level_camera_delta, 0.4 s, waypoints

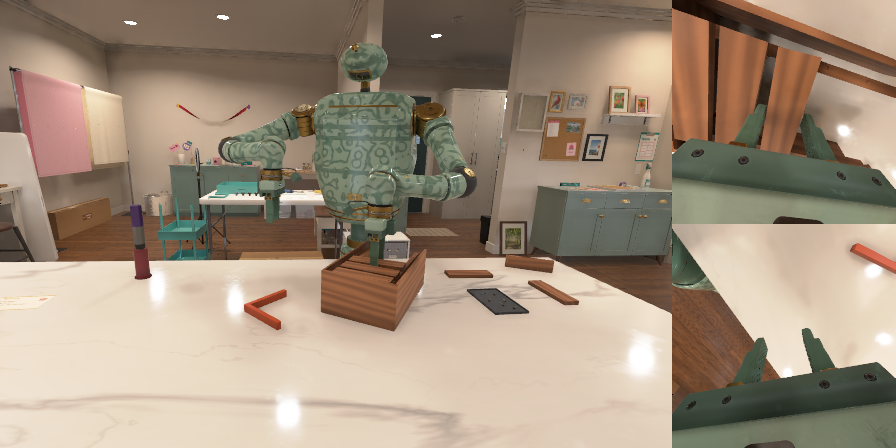R -196 230 1063, 0 100 0, -14 0 -99, 48. L 119 300 876, 0 100 0, 38 0 93, 48. Base. Camera 417, 1 23 97, 100 -2 0

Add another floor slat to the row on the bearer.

R500500500 L500496501489500505500 B500500500
